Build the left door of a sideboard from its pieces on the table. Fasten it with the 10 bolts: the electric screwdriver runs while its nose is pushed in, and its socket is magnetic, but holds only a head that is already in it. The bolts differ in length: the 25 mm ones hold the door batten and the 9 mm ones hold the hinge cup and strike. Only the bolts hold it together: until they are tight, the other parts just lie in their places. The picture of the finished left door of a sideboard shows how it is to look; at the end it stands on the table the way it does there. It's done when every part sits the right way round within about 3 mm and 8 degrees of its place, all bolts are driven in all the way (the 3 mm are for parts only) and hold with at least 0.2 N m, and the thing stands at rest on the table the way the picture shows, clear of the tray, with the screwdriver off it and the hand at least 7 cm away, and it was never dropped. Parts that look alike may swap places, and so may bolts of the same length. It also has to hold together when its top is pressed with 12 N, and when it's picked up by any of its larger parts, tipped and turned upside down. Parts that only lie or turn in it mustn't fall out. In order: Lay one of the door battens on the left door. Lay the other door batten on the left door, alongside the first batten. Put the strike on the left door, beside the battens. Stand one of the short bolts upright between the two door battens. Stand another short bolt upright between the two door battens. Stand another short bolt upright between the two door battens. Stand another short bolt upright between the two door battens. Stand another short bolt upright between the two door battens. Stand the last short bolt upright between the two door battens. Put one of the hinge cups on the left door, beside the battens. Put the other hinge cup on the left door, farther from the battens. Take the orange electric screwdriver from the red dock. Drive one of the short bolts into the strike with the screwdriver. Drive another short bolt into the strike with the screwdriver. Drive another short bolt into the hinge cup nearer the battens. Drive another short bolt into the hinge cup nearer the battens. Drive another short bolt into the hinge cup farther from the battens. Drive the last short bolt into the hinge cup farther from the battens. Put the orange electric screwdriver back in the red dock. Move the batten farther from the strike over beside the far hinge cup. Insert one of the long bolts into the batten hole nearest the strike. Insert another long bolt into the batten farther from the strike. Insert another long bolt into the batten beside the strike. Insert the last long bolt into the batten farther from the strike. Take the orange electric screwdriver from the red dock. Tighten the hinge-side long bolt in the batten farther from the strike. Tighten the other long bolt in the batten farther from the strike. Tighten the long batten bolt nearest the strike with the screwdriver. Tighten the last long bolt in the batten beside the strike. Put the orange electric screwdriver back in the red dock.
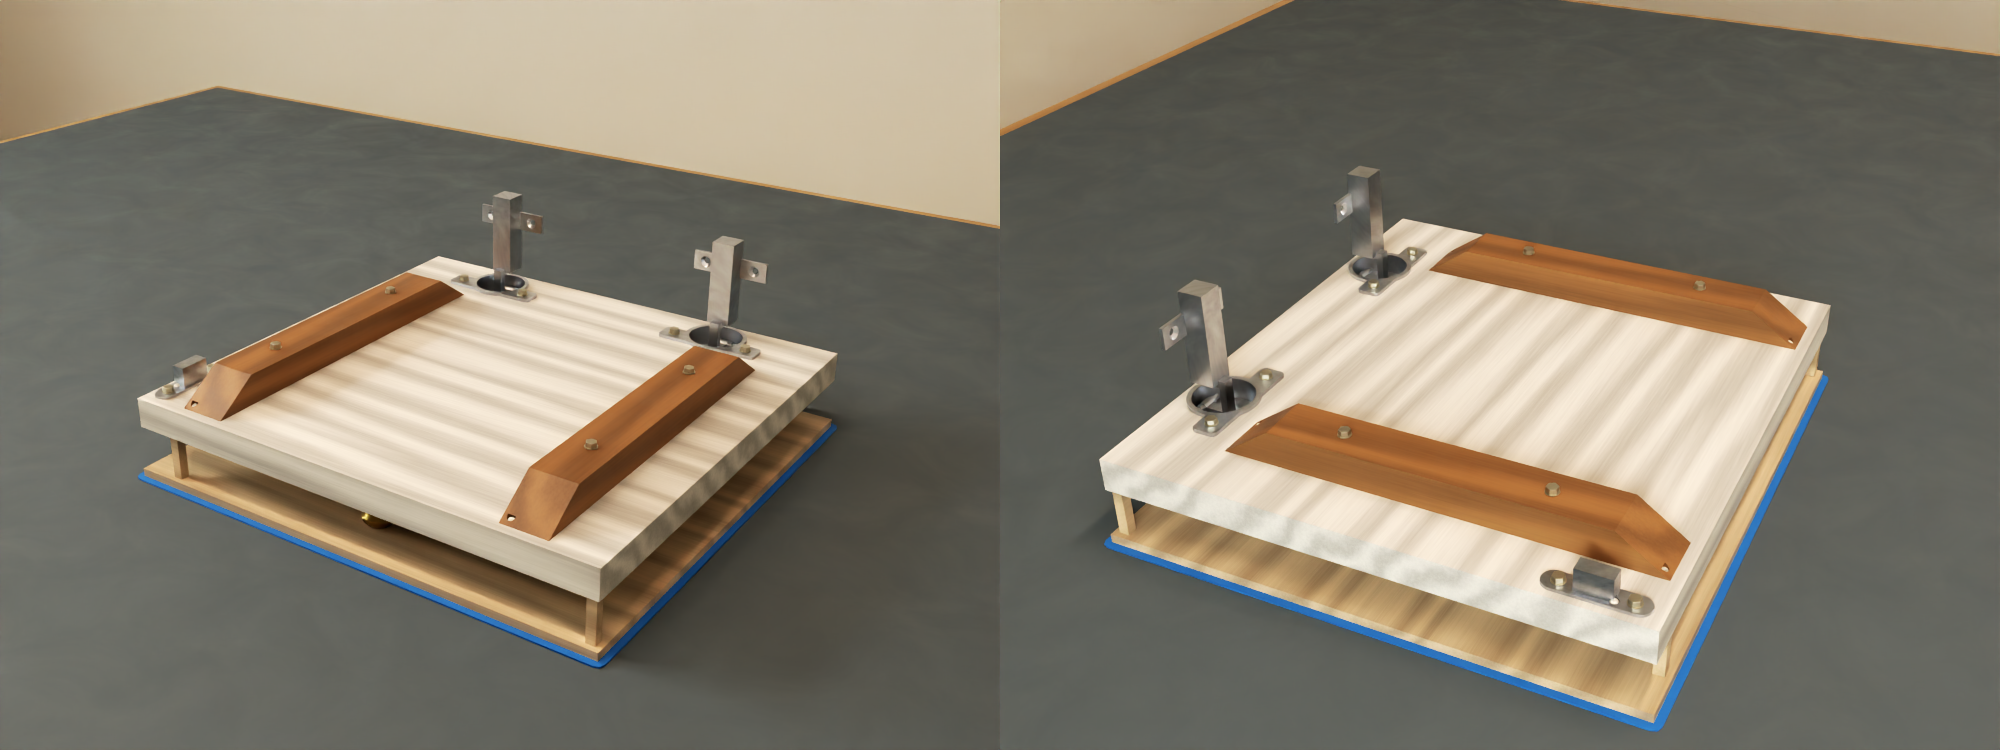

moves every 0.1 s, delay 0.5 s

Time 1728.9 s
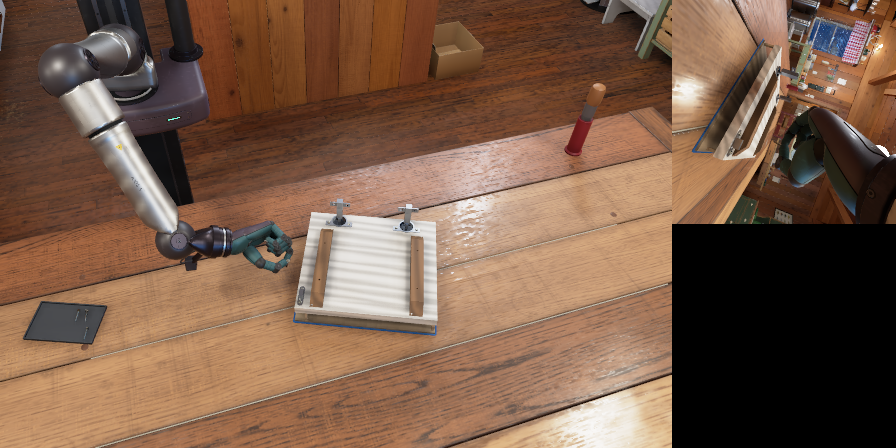C547 R486738444585538462540502592000t518541606i519554607m507544568r490542561l478541554e388650476

R500516500
R499512501
R499507501
hold
hold
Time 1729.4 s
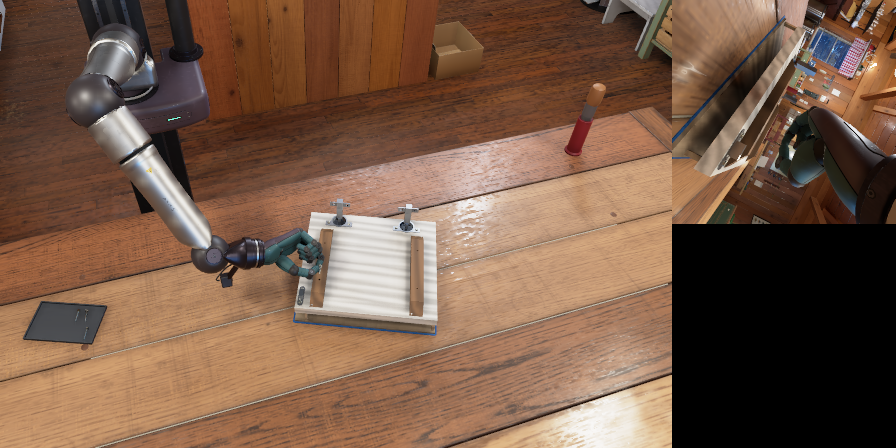C547 R497747445588529463537505593000t518541606i519554607m507544568r490542561l478541554e394661473

hold
hold
hold
hold
hold
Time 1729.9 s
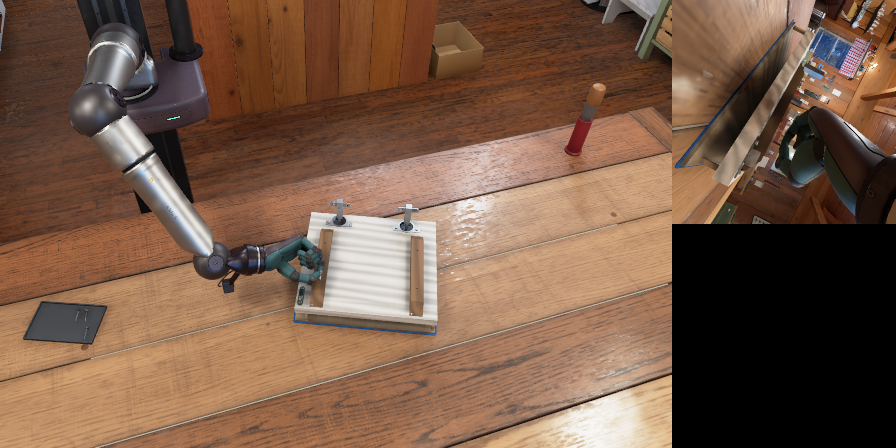C547 R497749445588529463537505593000t518541606i519554607m507544568r490542561l478541554e394664473

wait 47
Rt499501500
hold
hold
hold
hold
hold
Rt501502499
hold
hold
hold
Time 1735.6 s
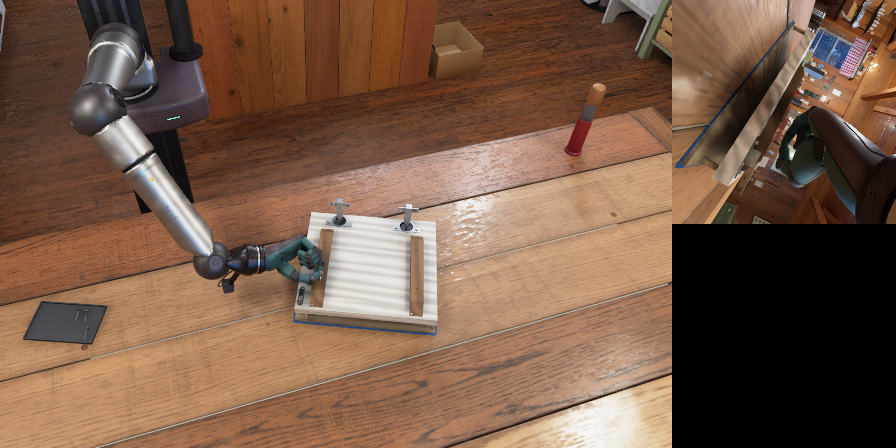C547 R497749445588529463537505593000t517540606i519553607m507544568r490542561l478541554e394664473

hold
hold
hold
hold
hold
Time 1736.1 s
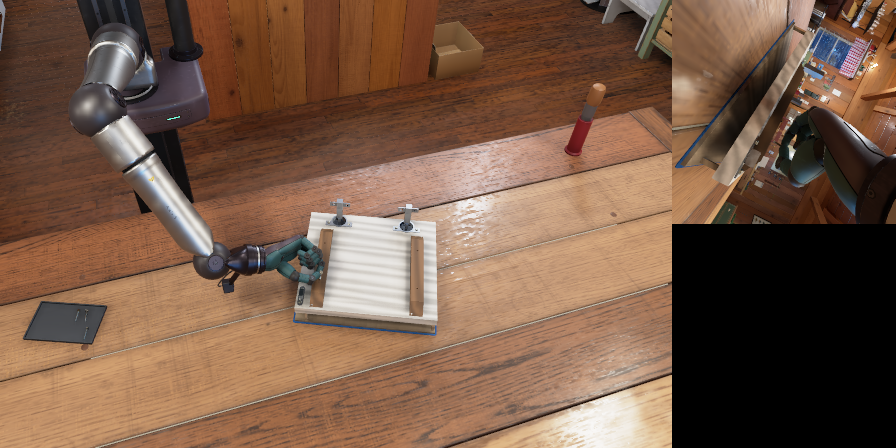C547 R497749445588529463537505593000t518540606i519553607m507544568r490542561l478541554e394664473

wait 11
Rt500502498
hold
hold
hold
hold
hold
hold
hold
hold
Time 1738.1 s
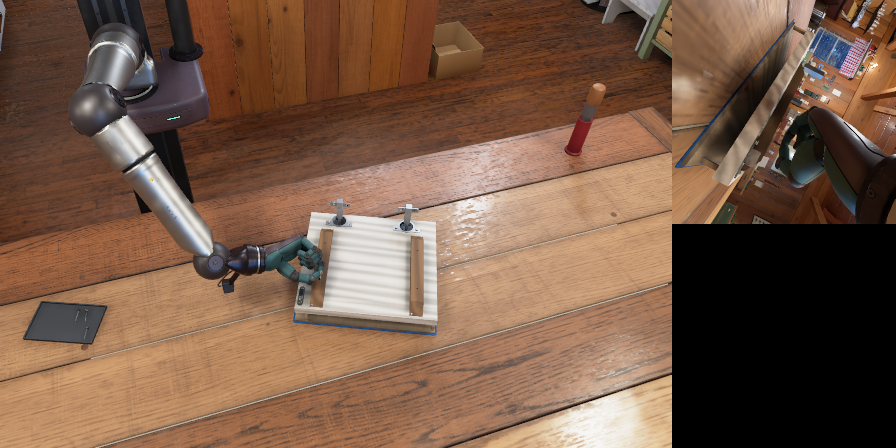C547 R497749445588529463537505593000t518540606i519553607m507544568r490542561l478541554e394664473

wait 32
Rt501502499
hold
hold
hold
hold
Rt500502499
hold
R498500501
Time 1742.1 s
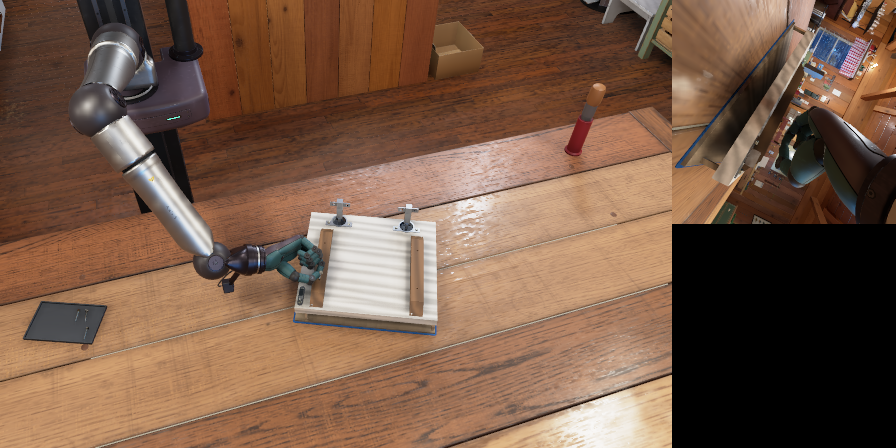C547 R497749445588529463537505593000t518540606i519553607m507544568r490542561l478541554e394664473

R497500502
hold
hold
hold
hold
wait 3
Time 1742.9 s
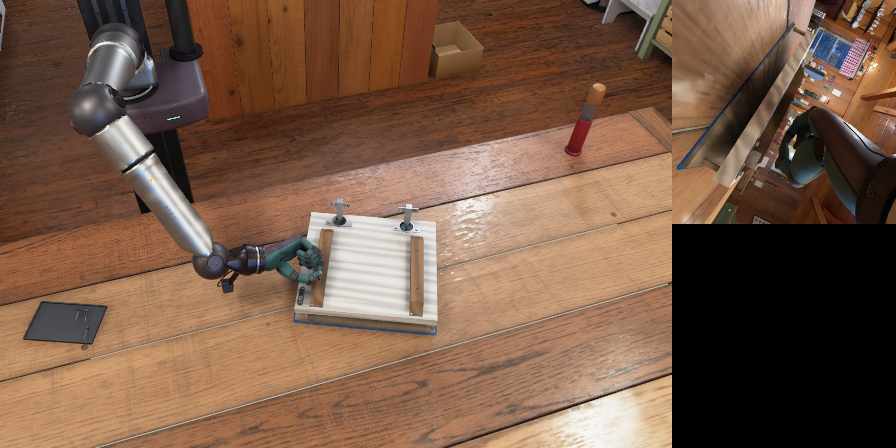C547 R497749446588529463537505593000t518541606i519553607m507544568r490542561l478541554e394664473

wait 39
Rt499502499
hold
hold
Rt500502499
R500499500
R501499499
R501499499
hold
hold
hold
hold
hold
hold
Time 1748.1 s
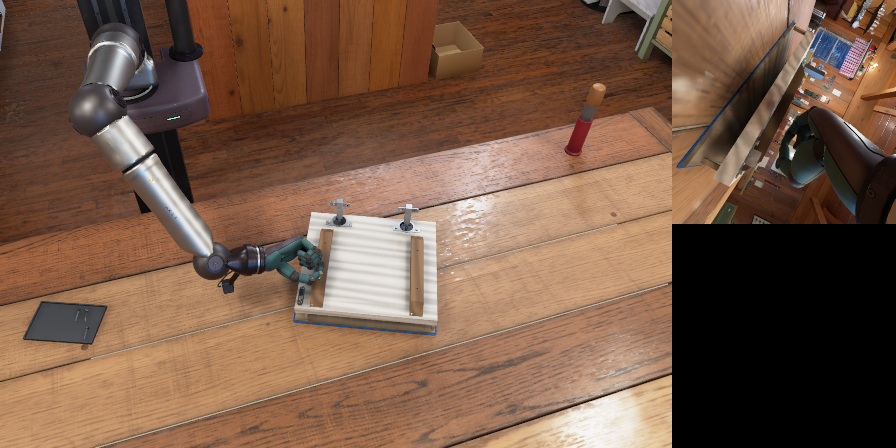C547 R497749445588529463537505593000t518541606i519554607m507544568r490542561l478541554e394664473

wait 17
Rt501502499
hold
hold
hold
hold
hold
hold
hold
hold
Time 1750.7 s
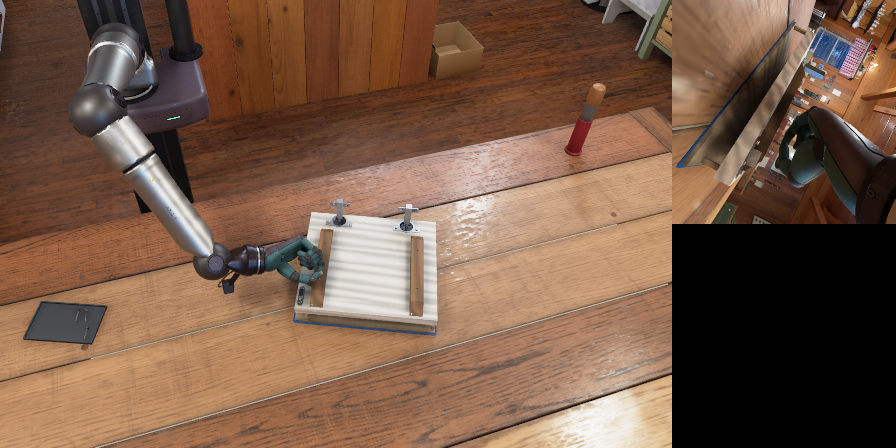C547 R497749445588529463537505593000t518541606i519554607m507544568r490542561l478541554e394664473

hold
Rt500502499
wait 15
R499500500
R499501500
R499501501
R499501502
R499501501
R498501501
R498501501
R498501501
hold
hold
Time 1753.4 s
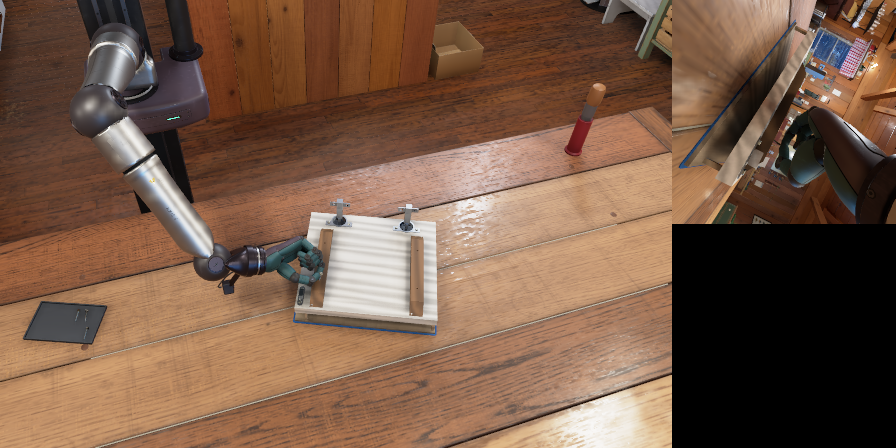C547 R497750445588529463537505593000t518541606i519554607m507544568r490542561l478541554e395665472

R499498501
hold
hold
hold
hold
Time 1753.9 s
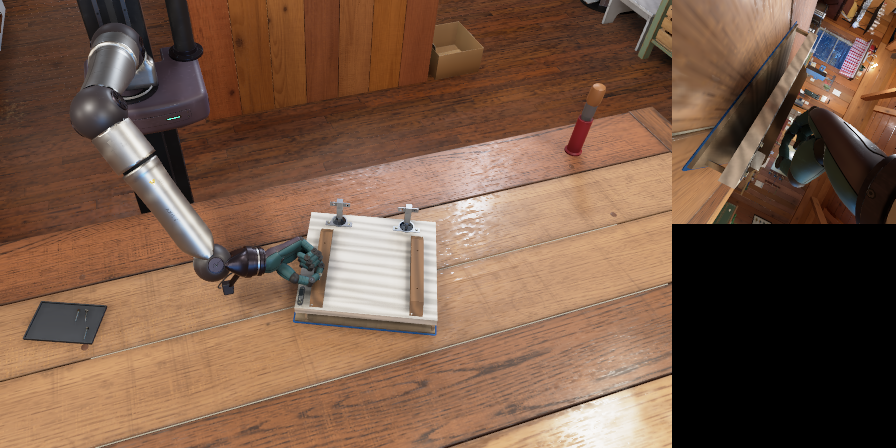C547 R497751445588529463537505593000t518541606i519553607m507544568r490542561l478541554e394665472

R499500500
hold
hold
R499499501
R499498501
hold
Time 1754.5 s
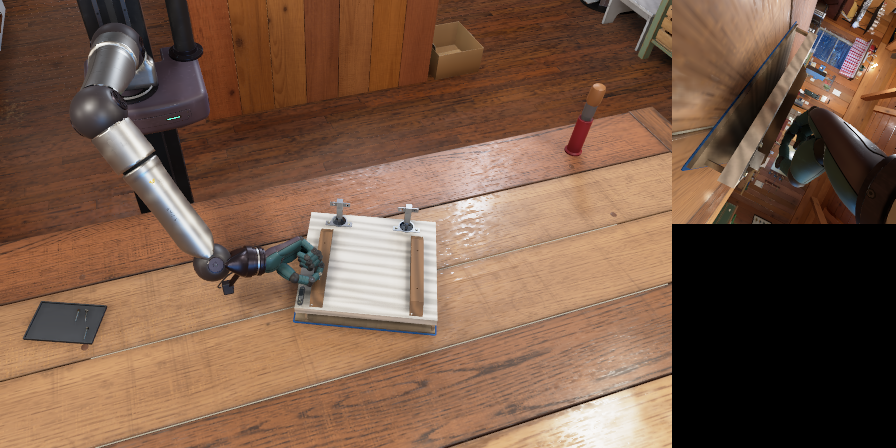C547 R497751445588529463537505593000t518541606i519553607m507544568r490542561l478541554e394665472

hold
R499500501
hold
hold
R498500501
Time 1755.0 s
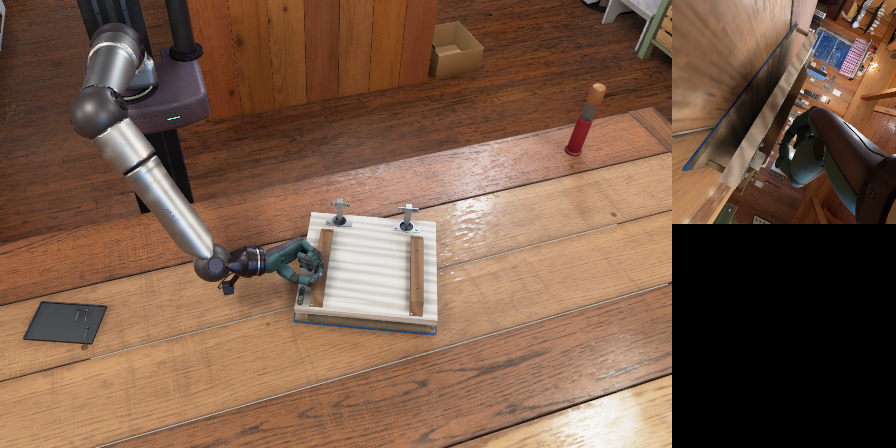C547 R497751445588529463537505593000t518541606i519553607m507544568r490542561l478541554e395665472

hold
hold
hold
hold
hold
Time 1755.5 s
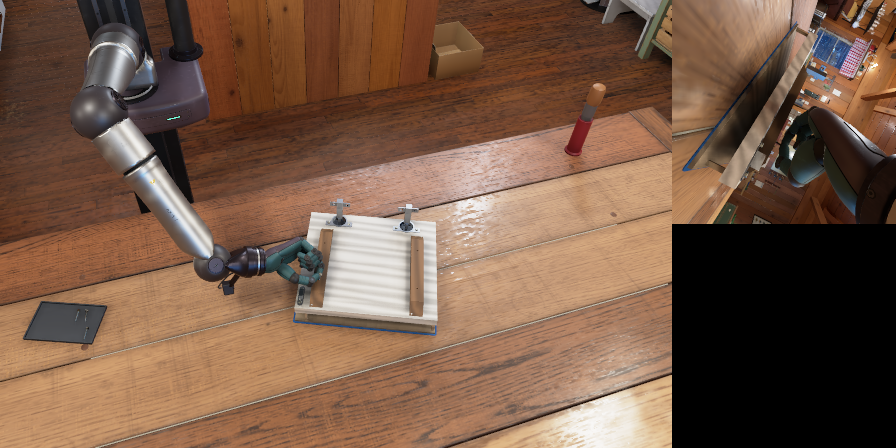C547 R497751445588529463537505593000t518541606i519553607m507544568r490542561l478541554e395665472

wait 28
R499500501
hold
R499501501
hold
R498500501
hold
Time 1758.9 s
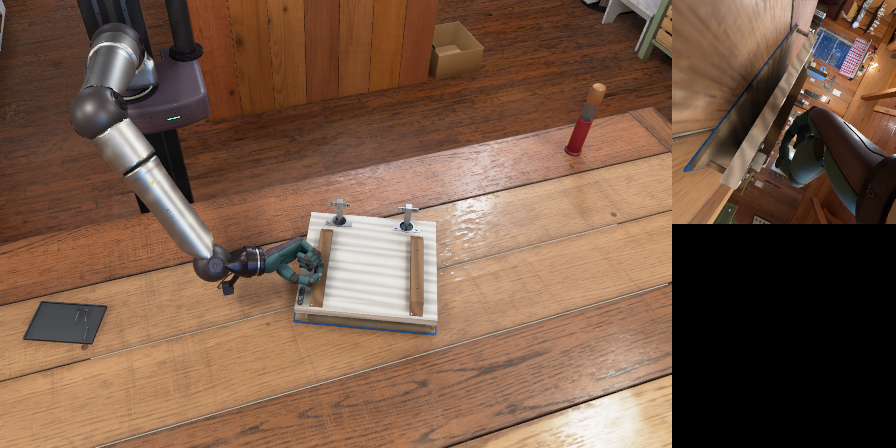C547 R497751445588529463537505593000t518541606i519553607m507544568r490542561l478541554e394665472

hold
hold
hold
hold
hold
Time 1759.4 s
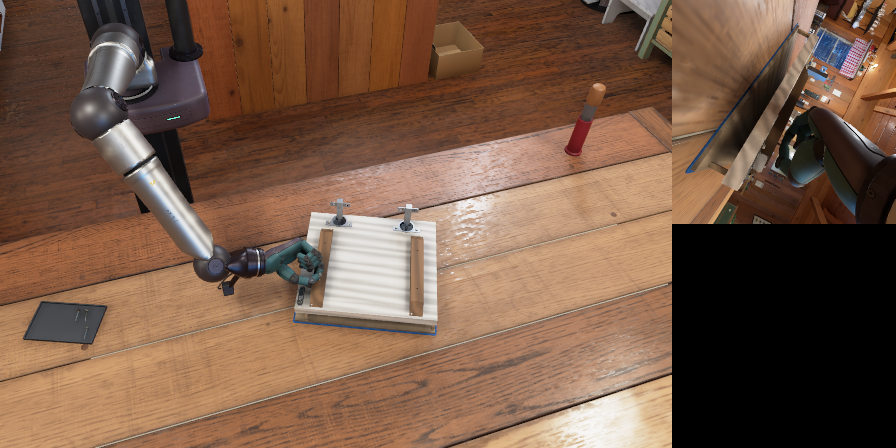C547 R497752446588529463537505593000t518541606i519553607m507544568r490542561l478541554e394666472

hold
hold
hold
hold
hold
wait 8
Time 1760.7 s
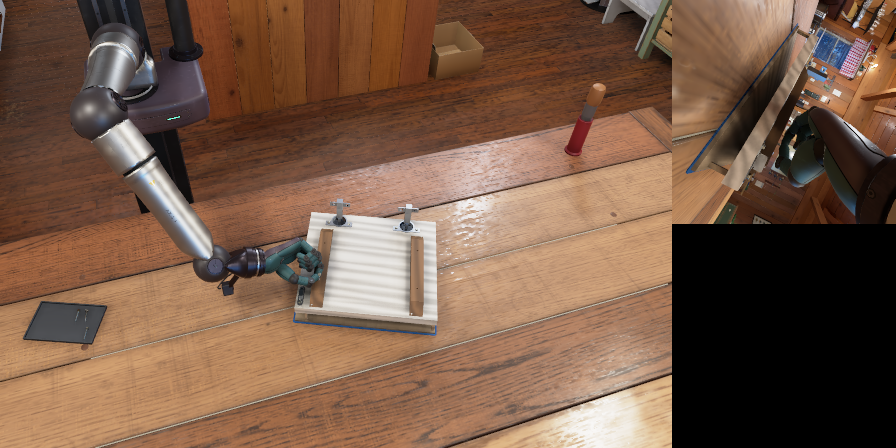C547 R497752445588529463537505593000t518541606i519553607m507544568r490542561l478541554e394666472

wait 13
Rt499501500
hold
hold
hold
Rt500501499
hold
hold
hold
hold
hold
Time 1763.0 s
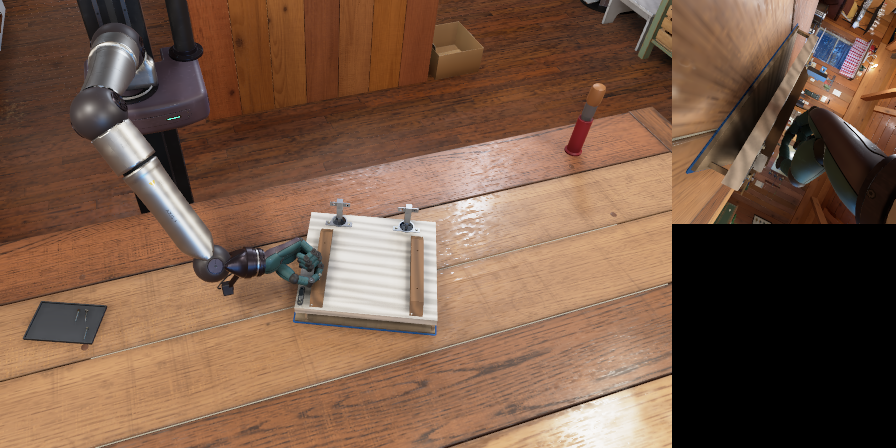C547 R497752445588529463537505593000t517541606i519553607m507544568r490542561l478541554e394666472

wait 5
Ri500499500
Rt500499500i500501500
Rt500497500i500503500
hold
Rt500497500m500500502r500499502l500499502
Rt500495500i499505500m500500504r500499503l500499503
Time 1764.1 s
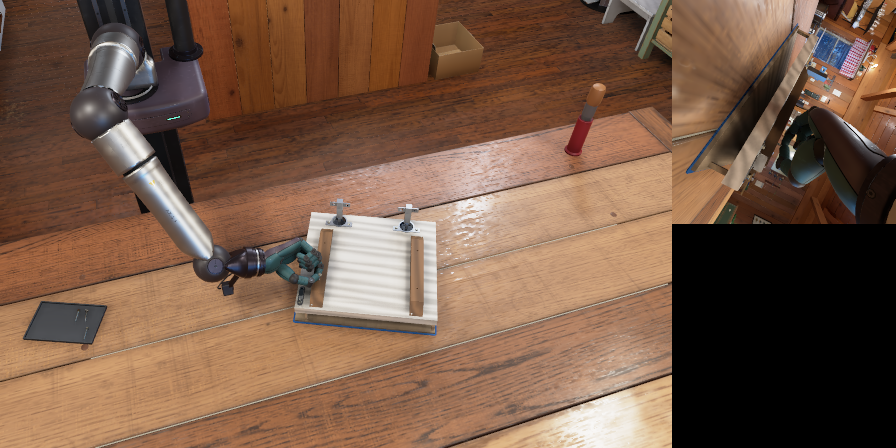C547 R497752445588529463537505593000t517541606i519553607m507544568r490542561l478541554e394666472

Rm500500504r500499504l500499504
Rt500496501m500500504
Ri500502501r500500502l500500502
hold
Rt500499500
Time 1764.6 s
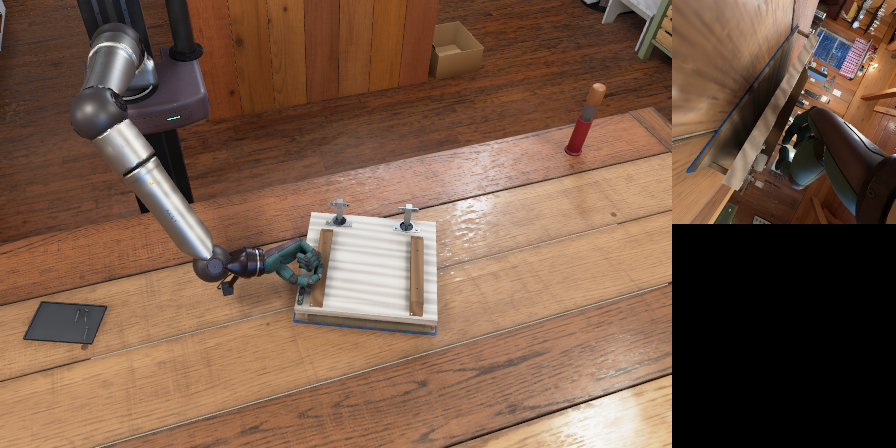C547 R497752445588529463537505593000t517537606i519557607m507544570r490541562l478540556e394666472

R498499501
R496496502
R493492504
R490488505
R488486506
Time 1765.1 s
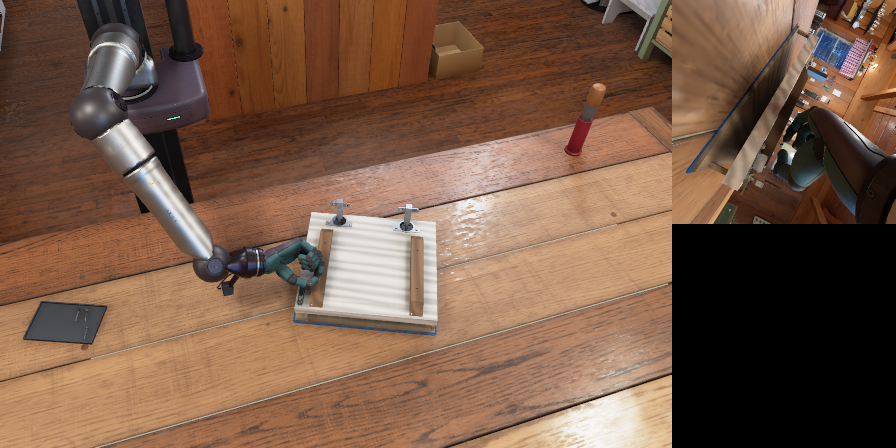C547 R497752445588529463537505593005t517533606i518561608m507544574r490541565l478540559e394666472

R491489505
hold
R498497501
hold
hold
hold
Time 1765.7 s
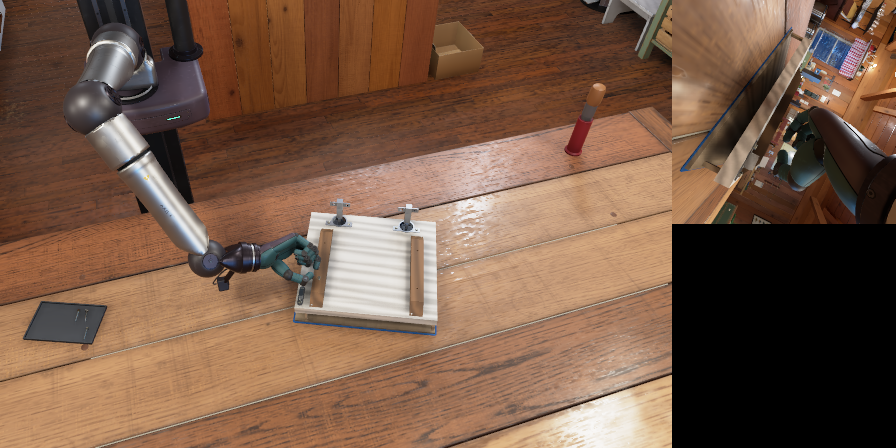C547 R493748447588529463537505593005t517533606i518561608m507544574r490541565l478540559e391661473

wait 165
R499498501
R499492500
R499485500
R499477500
R499474500
R499476500e495485505
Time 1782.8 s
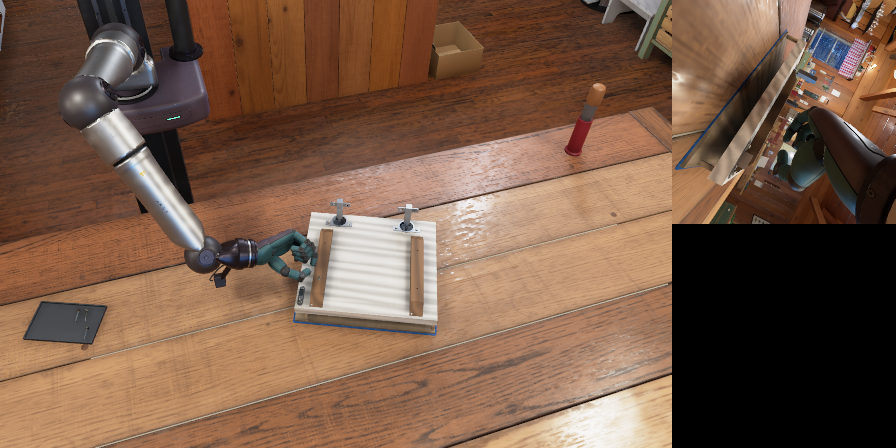C547 R493747447588529463537505593005t517533606i518561608m507544574r490541565l478540559e391660473

R499481501
R499489501
hold
R500498501
hold
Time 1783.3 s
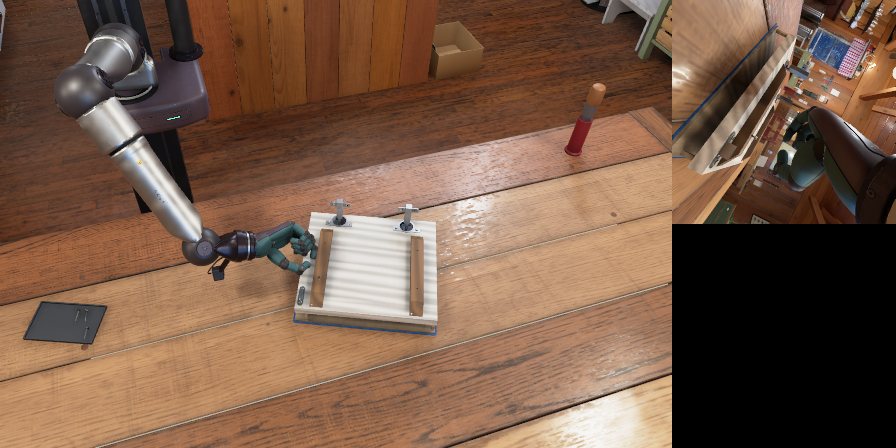C547 R493739447588529463537505593005t517533606i518561608m507544574r490541565l478540559e390654475

hold
hold
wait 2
B500501500
B500508500
B500521500
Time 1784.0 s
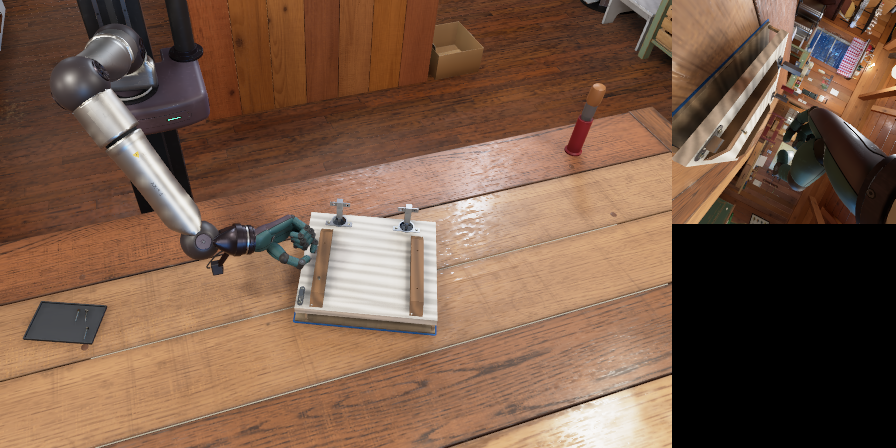C547 R493736447588529463537505593005t517533606i518561608m507544574r490541565l478540559e389652475

B501536500
B501549500
B501557500
B500560500
B501558500
B501553500
B501543500
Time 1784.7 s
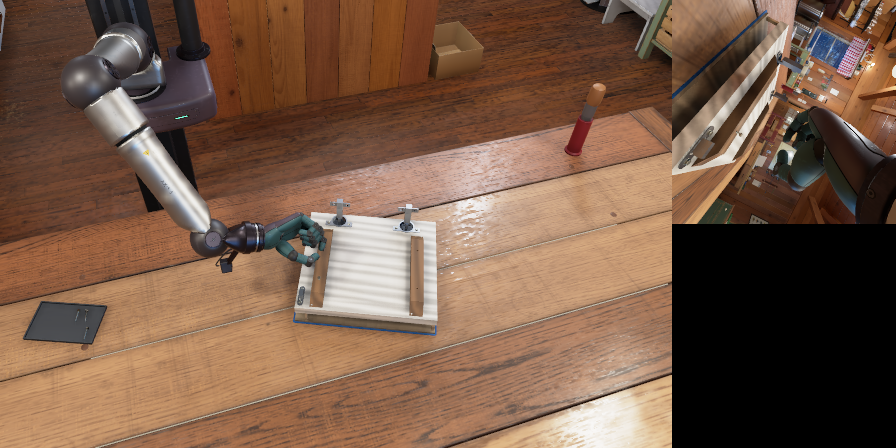C547 R506736451588529463537505593005t517533606i518561608m507544574r490541565l478540559e402652479

B500530499
B500514500
hold
hold
hold
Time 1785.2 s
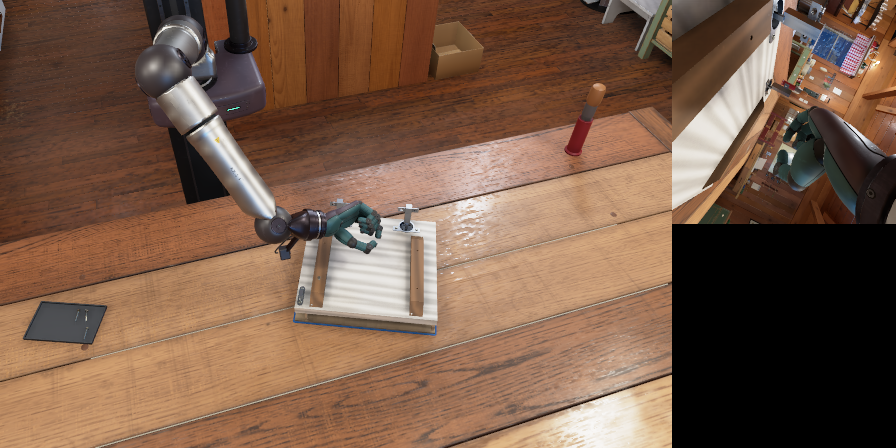C547 R535736460588530463537505593005t517533606i518561608m507544574r490541565l478540559e430652488

hold
hold
hold
hold
hold
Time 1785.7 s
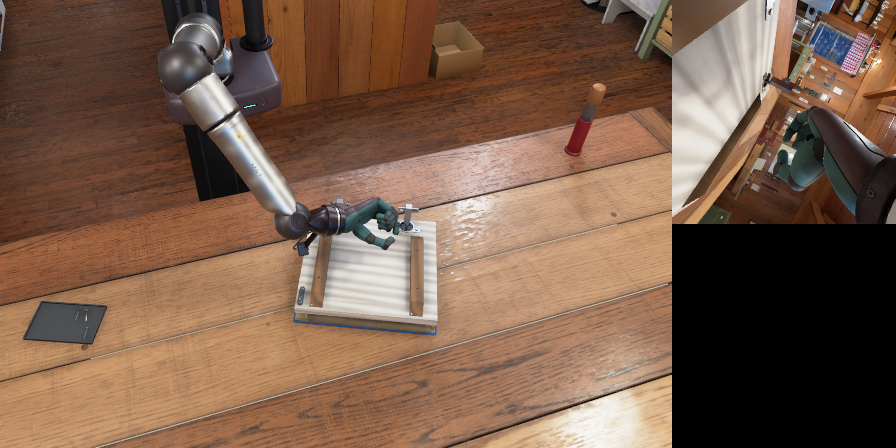C547 R537736461588529463537505593005t517533606i518561608m507544574r490541565l478540559e433652489

hold
hold
hold
hold
hold
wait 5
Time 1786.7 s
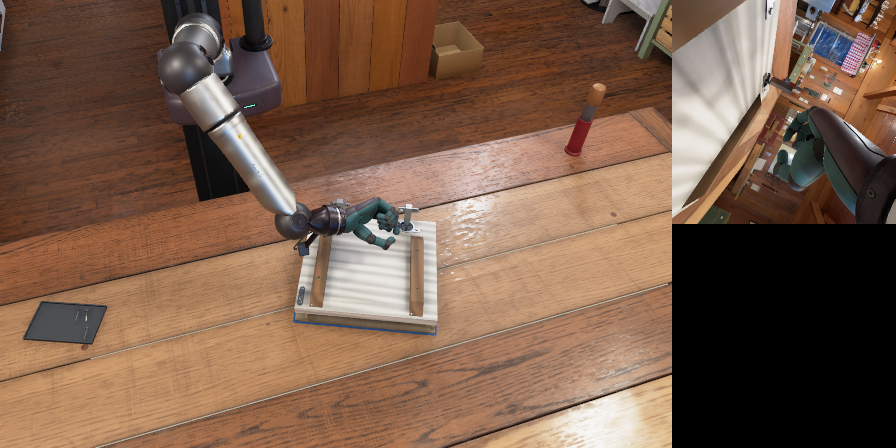C547 R537736461588529463537505593005t517533606i518561608m507544574r490541565l478540559e434652489

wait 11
R499498500
R499491499
R498484497500501500500t500499500i499501500
R492479491502504502500
R485479485505508504500t500498500i499502500
R479483483507512506500
R476488484509516507500t500498500i500502500
R475493487510518508500
R475496489511520508500t500498500
R475498490511520507500
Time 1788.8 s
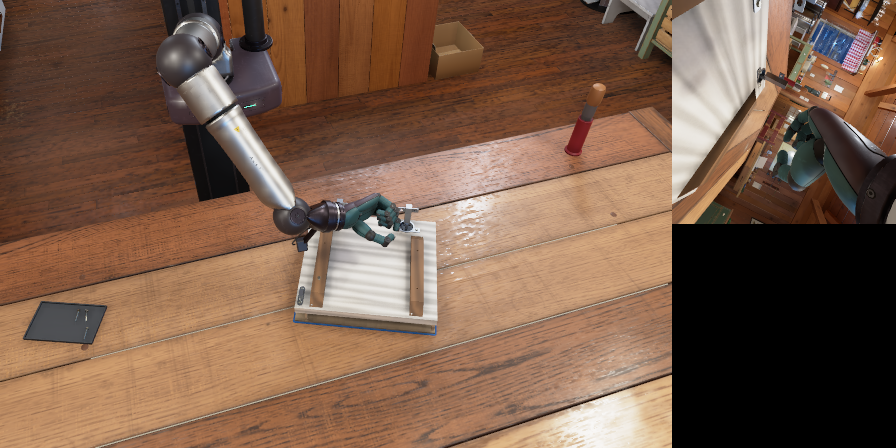C547 R535731458586532460541504591007t517532606i518562608m507544574r490541565l478540559e432647491

R475499491511520506500t500498500i500502499
R475500491511520506500e488485509
R475499492511520506500
R474499492511520505500t500499500
R474499492511520505500t500499500i500501500
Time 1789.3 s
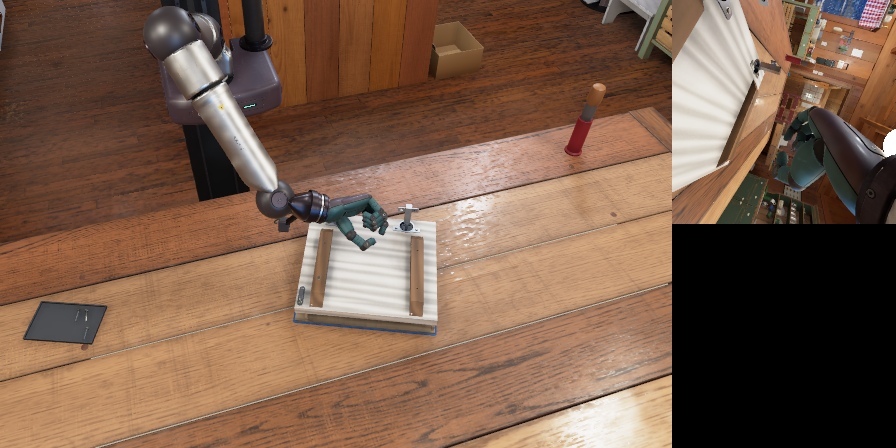C547 R525728451569548446563497578010t517529606i518564608m507544574r490541565l478540559e428637496

R475499492511521504500t500499500
R476499492511521504500t500498500i500502500
R476500493511521503500
R475501493510521503500i499502500
R474501493510522502500
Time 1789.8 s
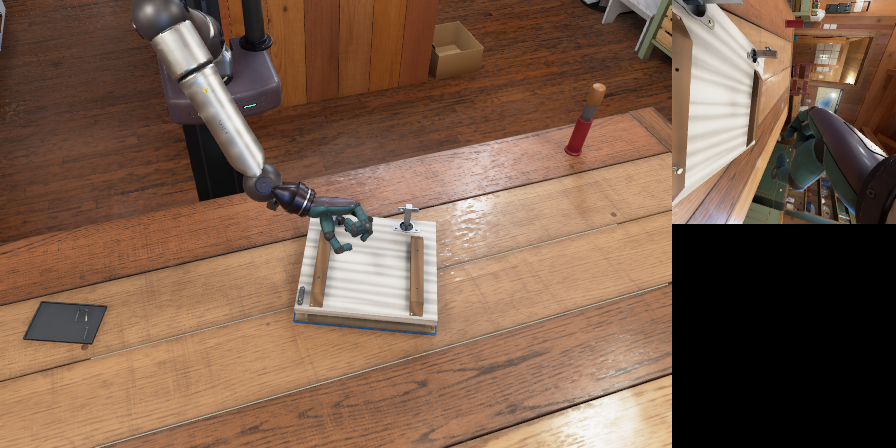C547 R512729446544564437585492552013t517527606i518567607m507544574r490541565l478540559e423630500

R474501493510522502500t499499500
R474500493510522501500
R475501493509521501500t500498500i500501500
R476501493509521501500
R476502493509522500500t500498500i500502500
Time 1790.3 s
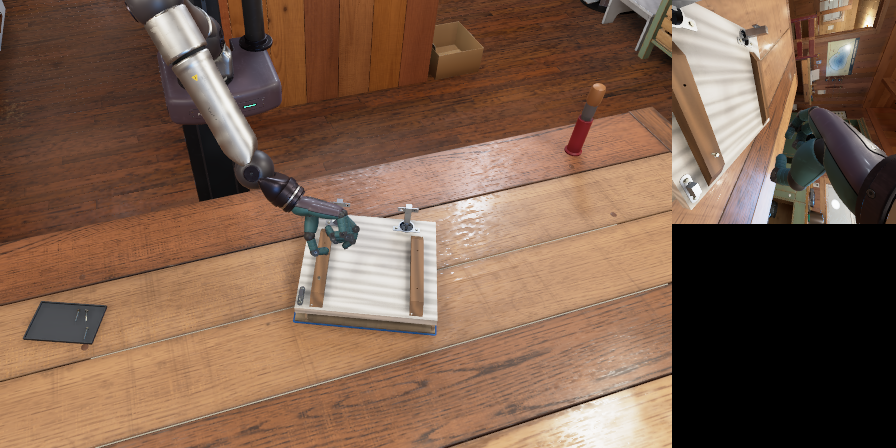C547 R501730442521576438597490520016t517526606i517569607m507544574r490541565l478540559e421625505

R475502492508522500500i500501500
R474504492508523500500i500501500
R473504492508522500500t500499500
R473504492508523499500t500499500i500501500
R472503492507523499500
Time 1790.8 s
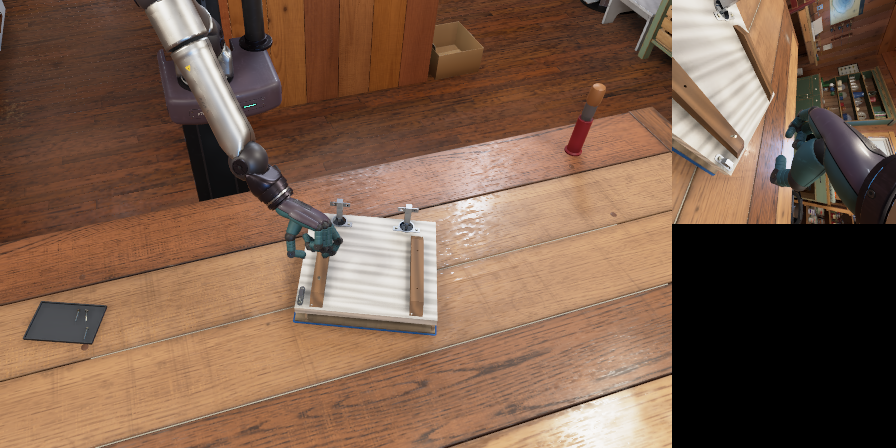C547 R490731439501585447599490486019t517523606i517571607m507544574r490541565l478540559e424620509

R473503492506523498500t500498500i500502500
R473503492506522498500
R473503492506522498500
R472503493506523498500
R472503494505523498500t499499500i499501500
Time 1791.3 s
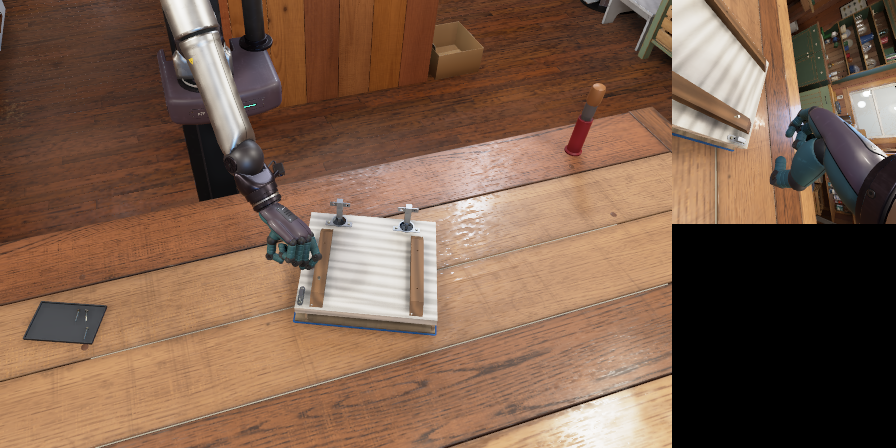C547 R479733436487590458590493456021t517522606i517572607m507544574r490541565l478540559e432617513

R472503494505523498500
R472503493504523498500t499498500
R472503493504523498500t500499500i500501500
R473503494503523498500t500499500i500501500
R472503495503523498500t500499500i500501500
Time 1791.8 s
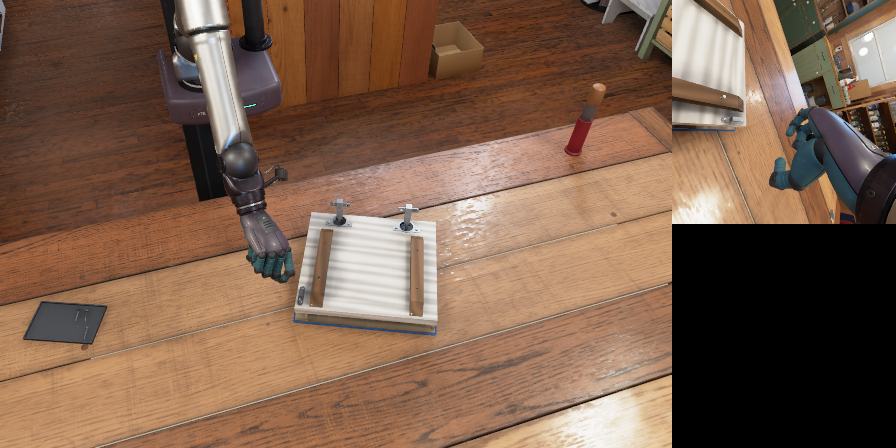C547 R467735433478594473569496428023t517520606i517573607m507544574r490541565l478540559e440617516

R472504495503524498500i500502500
R471504495503524497500t500499500i500501500
R471505495502524497500t500499500i500501500
R470504494502523497500
R470504495502523498500t500498500i500501500
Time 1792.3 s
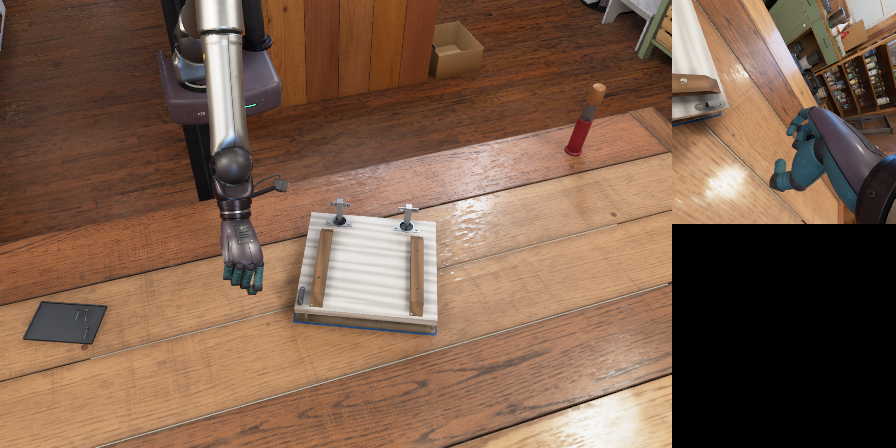C547 R455737430475596488541499409026t516519606i516575607m507544574r490541565l478540559e450619517

R470504495501523498500
R471504495501523498500t500498501i500502500
R471504496500524498500
R471504496500524498500
R470505497500524498500
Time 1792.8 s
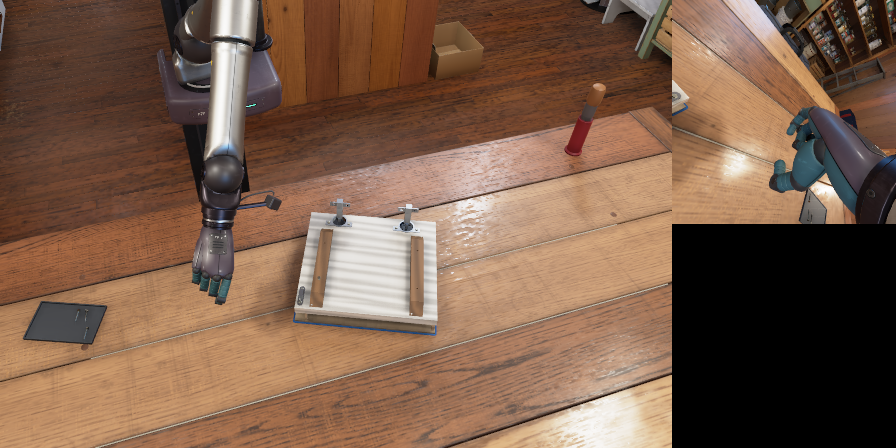C547 R442740428477597501506502400028t516517606i516576607m507544574r490541565l478540559e458625516

R470504497499523499500t499499501i499501501
R470505497499523499500
R470505497499523499500t499499501i499501502
R470505497499524499500t500499501
R469505497498524499500t500499501i500501502
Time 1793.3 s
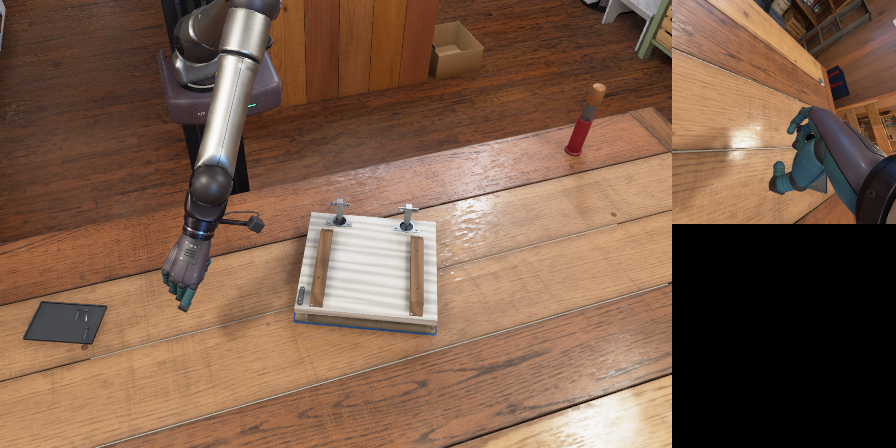C547 R429742426483598510467503406031t516516607i516578607m507544574r490541565l478540559e465633514

R469505497498524499500t500499501
R469506497498524499500t500499502i500501502
R470505498498523500500t500499501i500501501
R470505498498523500500t500499502i500501502
R471505499497523501500i500501501
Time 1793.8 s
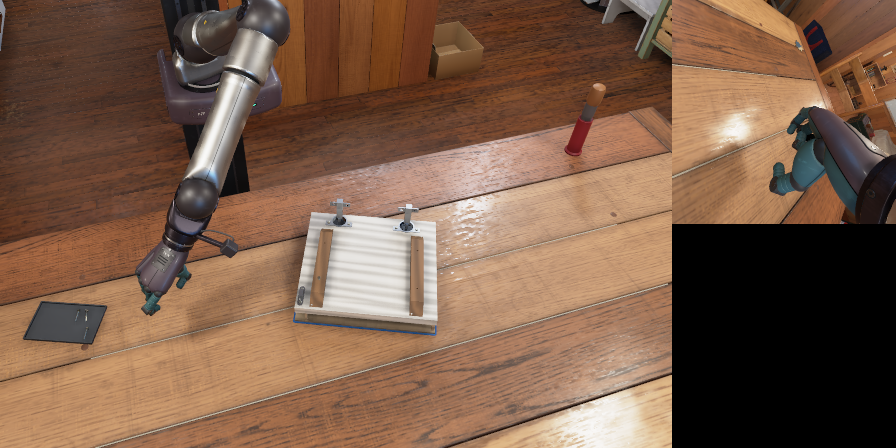C547 R418744425488598513439503421033t515514609i515580610m507544574r490541565l478540559e469642509

R471506499497524501500t500499502
R471507500497524501500t500499501i500501501
R469506499497523501500t500499501
R470506500497523502500i500501501
R470506500497523502500t500499502i500501502
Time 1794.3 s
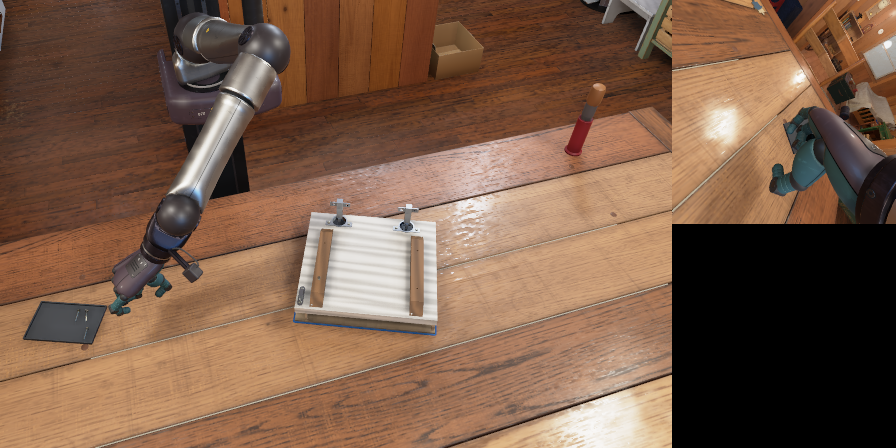C547 R404747423493599513413500450035t515512611i515582612m507544574r490541565l478540559e468653502

R470507501497523503500
R470508501497523503500t500499502
R471509501497523503500
R471508501497523503500t500499501i500500501
R470509502497523503500
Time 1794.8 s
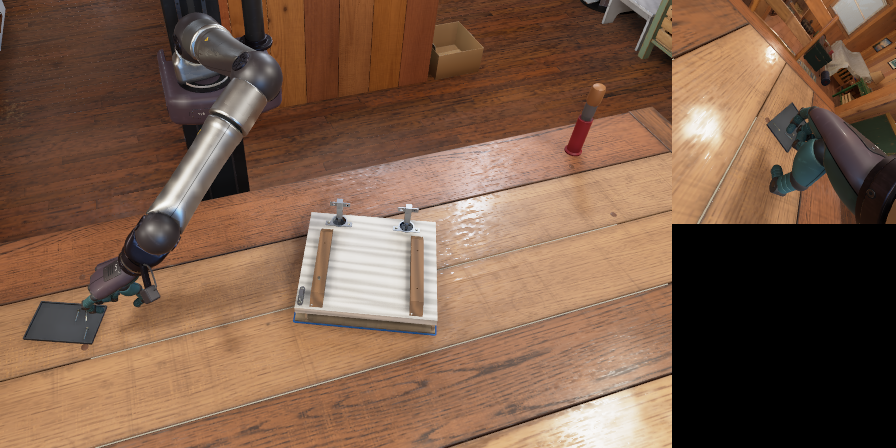C547 R392750422495599510402497480037t515511613i515583614m507544574r490541565l478540559e463664496

R469510503497523504500
R468513505497523505500
R468515507497522505500
R471518510498517504500
R475521513498511502500
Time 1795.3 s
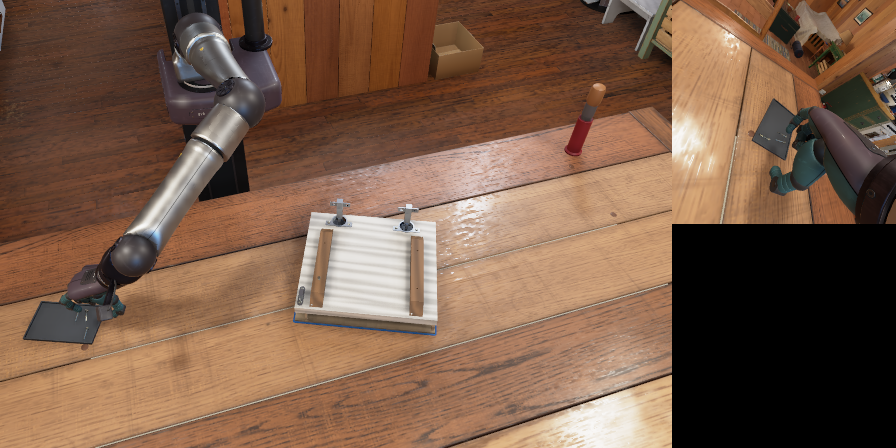C547 R380753422493599508402492516039t516510615i515584616m507544574r490541565l478540559e453674489

R485521511499506501500
R492518508
R498512504
hold
hold
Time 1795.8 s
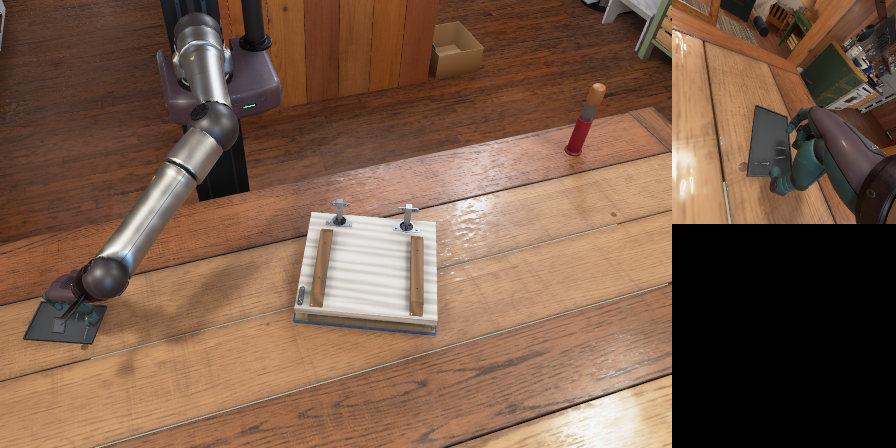C547 R366761425489599506411487544039t516510615i515584616m507544574r490541565l478540559e441684485

hold
hold
hold
hold
hold
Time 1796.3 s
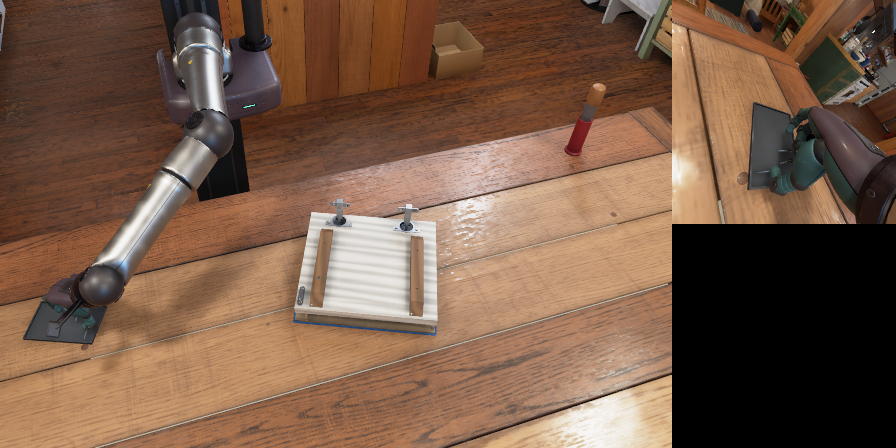C547 R365765427489599506412487545039t516510615i515584616m507544574r490541565l478540559e440687484

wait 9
R501501501
R503505500
R504508499
R502508500
R499505501
R496502502
R495500502
R494500503
R493499503
R492499502
